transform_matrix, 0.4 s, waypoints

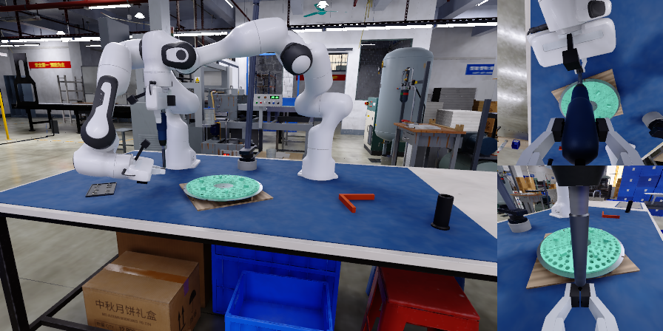R 493 -209 102, -46 87 -17, 88 47 0, 2. L 488 -202 291, 0 1 -100, -96 -26 -1, 36. Camera 1406 326 380, -95 -21 -24, -22 97 1
right matrix: -0.077 0.884 -0.462 0.493 0.151 0.468 0.871 -0.209 0.986 -0.003 -0.169 0.102; gripper: 0.002
left matrix: 0.263 -0.965 0.003 0.488 -0.965 -0.263 0.013 -0.202 -0.012 -0.006 -1.000 0.291; gripper: 0.036

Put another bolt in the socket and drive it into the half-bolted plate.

right matrix: -0.075 0.883 -0.462 0.493 0.147 0.469 0.871 -0.209 0.986 -0.002 -0.165 0.104; gripper: 0.000
left matrix: 0.261 -0.965 0.001 0.488 -0.965 -0.261 0.010 -0.202 -0.010 -0.003 -1.000 0.285; gripper: 0.027
